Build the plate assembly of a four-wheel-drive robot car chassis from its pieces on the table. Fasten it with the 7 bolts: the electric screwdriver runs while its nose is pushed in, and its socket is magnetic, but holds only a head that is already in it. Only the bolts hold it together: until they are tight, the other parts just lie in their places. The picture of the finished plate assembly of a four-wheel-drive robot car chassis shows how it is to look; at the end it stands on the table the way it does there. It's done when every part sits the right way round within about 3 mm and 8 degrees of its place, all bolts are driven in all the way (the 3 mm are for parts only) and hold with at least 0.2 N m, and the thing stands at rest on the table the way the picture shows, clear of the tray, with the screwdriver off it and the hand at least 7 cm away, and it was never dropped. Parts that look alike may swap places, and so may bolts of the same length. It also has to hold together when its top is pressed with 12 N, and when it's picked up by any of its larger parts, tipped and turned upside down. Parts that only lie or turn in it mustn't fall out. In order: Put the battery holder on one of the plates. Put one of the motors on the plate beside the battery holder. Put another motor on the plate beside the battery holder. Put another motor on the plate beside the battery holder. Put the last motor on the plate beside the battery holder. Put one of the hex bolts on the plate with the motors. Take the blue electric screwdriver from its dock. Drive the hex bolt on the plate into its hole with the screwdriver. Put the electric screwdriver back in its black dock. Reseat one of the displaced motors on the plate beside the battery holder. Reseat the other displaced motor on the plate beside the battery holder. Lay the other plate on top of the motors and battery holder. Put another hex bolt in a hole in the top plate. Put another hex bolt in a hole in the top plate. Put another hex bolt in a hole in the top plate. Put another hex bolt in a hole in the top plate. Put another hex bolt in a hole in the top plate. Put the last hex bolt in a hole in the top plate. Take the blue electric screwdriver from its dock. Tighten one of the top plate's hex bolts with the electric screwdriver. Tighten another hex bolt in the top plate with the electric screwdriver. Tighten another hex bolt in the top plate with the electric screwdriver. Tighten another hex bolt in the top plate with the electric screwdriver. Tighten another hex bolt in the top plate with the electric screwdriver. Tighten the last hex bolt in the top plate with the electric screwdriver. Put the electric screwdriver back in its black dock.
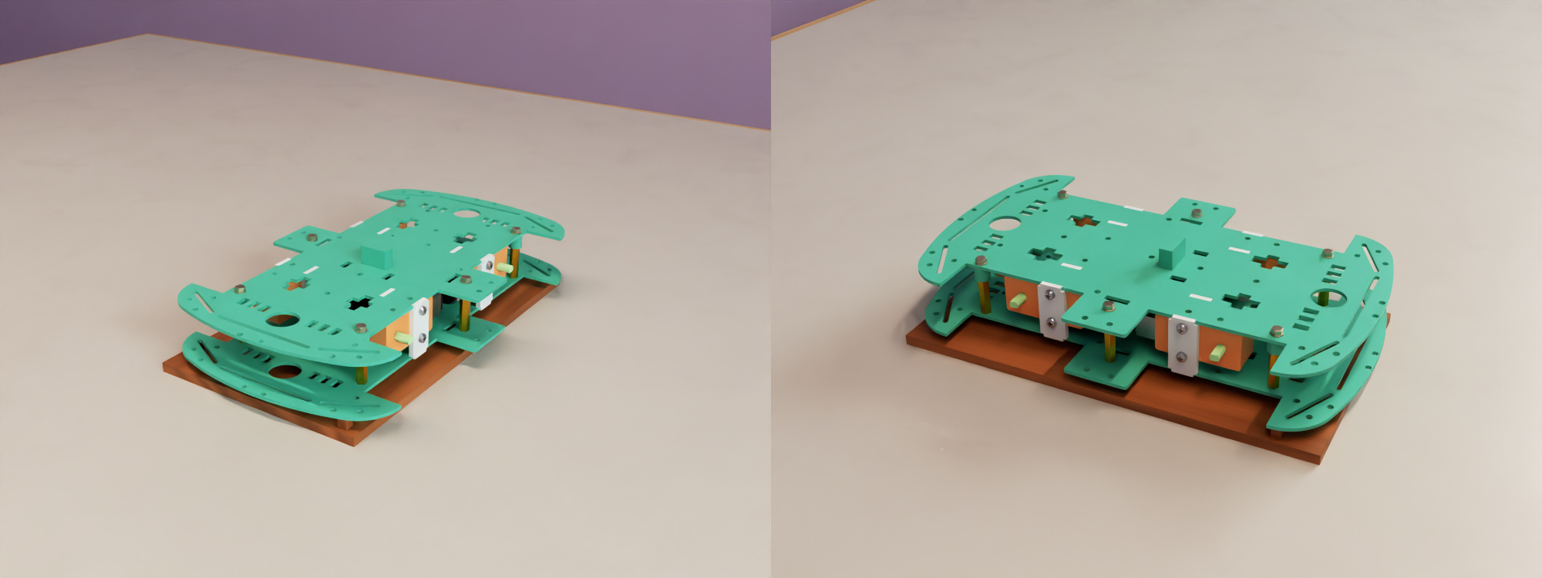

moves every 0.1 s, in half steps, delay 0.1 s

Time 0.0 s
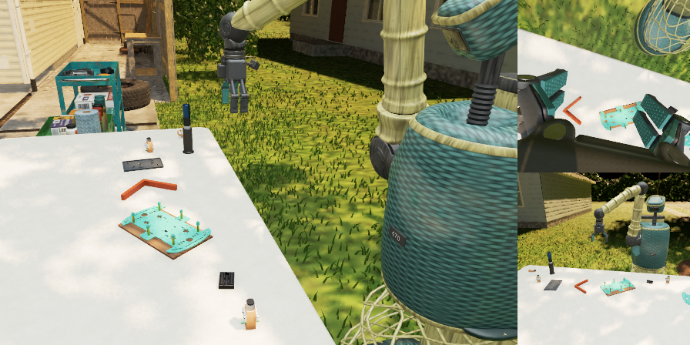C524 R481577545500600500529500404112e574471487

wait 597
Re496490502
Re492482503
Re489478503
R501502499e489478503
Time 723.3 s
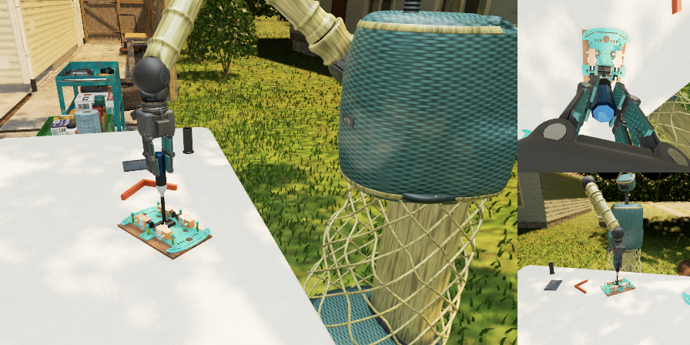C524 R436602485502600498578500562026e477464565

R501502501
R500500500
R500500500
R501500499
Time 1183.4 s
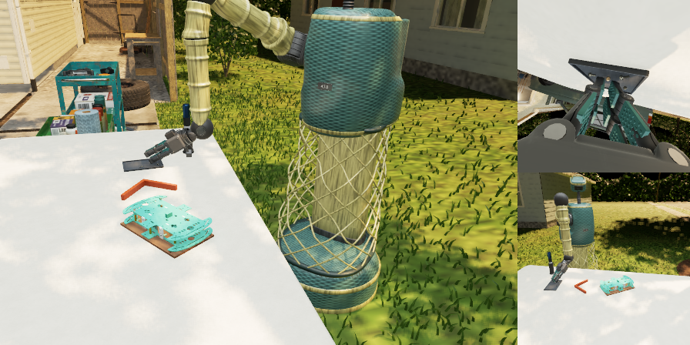C524 R397642606413550498503500400010e449493613

hold
R501500499
R500500500500500500490
hold
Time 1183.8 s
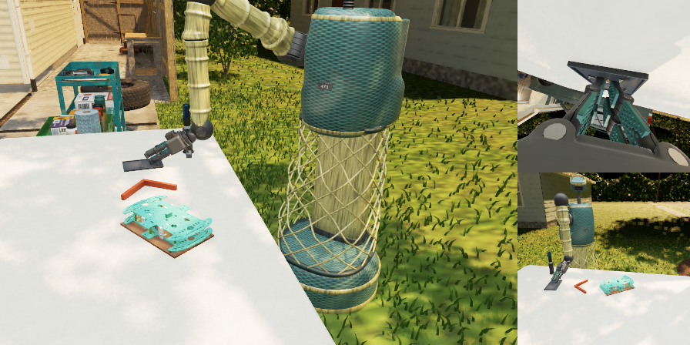C524 R397643606413550498503500400010e449494613

hold
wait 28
R501496501
R501488501
R503470497499500499500
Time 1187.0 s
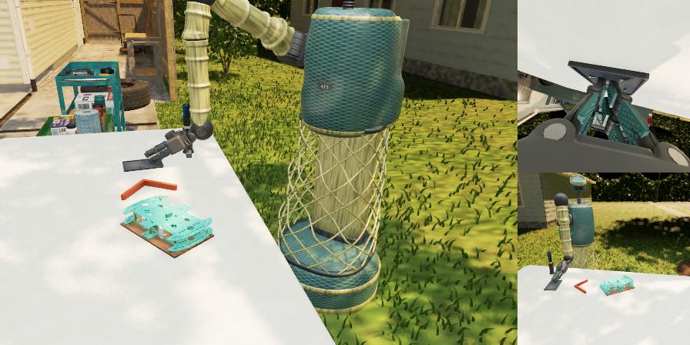C524 R397642606413550497503500400006e449492613

R505454494498502496500
R511448485495504490500
R516448477489506485500
R520456464486510479500
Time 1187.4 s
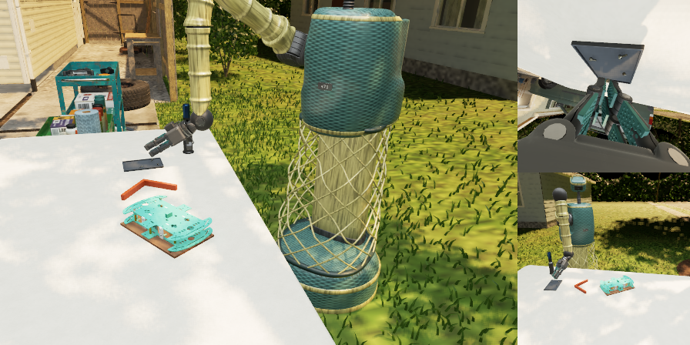C524 R399632603417555497500496400006e452480619

R522464452485512472500
R524470447484514470500
R524472444482514470500
R526478445483516471500e502466537
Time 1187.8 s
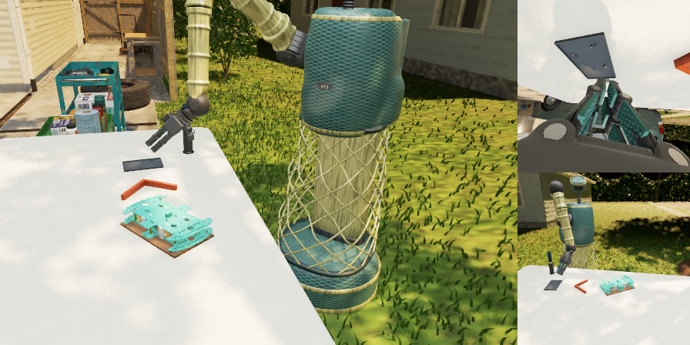C524 R404625592429571498488485402006e454469628

R527482446484516470500
R529486448486516471500
R530488446486518471500
R530488443486520471500
